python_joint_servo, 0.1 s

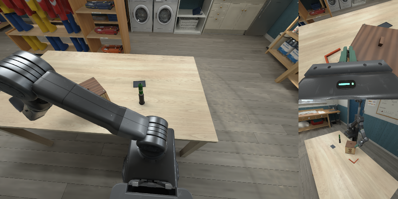R joints -83 61 70 -64 76 -48, 359 577 206, 85 -20 -48, -26 -97 -5, 6. Torso joints 470. Base. Camera -97 8 742, 59 4 -80, 7 -100 0
arm.servo_j([-1.442, 1.062, 1.222, -1.122, 1.323, -0.833])
arm.gripper.move(0.006)
torso.move(0.470)
base.move(0.000, 0.000, 0.000)

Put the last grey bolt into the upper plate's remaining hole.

arm.servo_j([-1.458, 1.118, 1.225, -1.242, 1.414, -0.748])
arm.gripper.move(0.000)
